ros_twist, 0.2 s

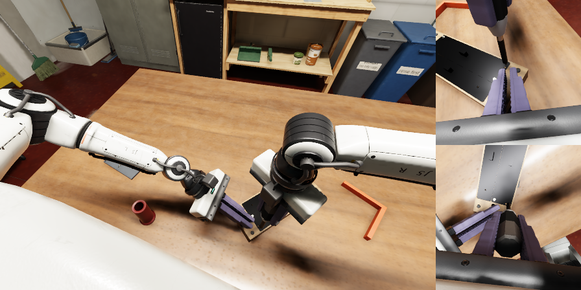R 344 -16 149, 0 0 -100, -51 -86 0, 30. L 342 22 45, 0 -80 -61, -100 0 -1, 7. Base. Head 23 50. Camera 140 30 603, 59 25 -77, 39 -92 0

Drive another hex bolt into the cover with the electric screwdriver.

right_twist: {linear: {x: 0.001, y: -0.004, z: 0.001}, angular: {x: 0.00, y: 0.00, z: 0.00}}
right_gripper: {position: 0.020}
left_twist: {linear: {x: 0.000, y: 0.000, z: 0.000}, angular: {x: 0.00, y: 0.00, z: 0.00}}
left_gripper: {position: 0.009}
cmd_vel: {linear: {x: 0.000, y: 0.000}, angular: {z: 0.00}}
head: {pan: 0.00, tilt: 0.00}
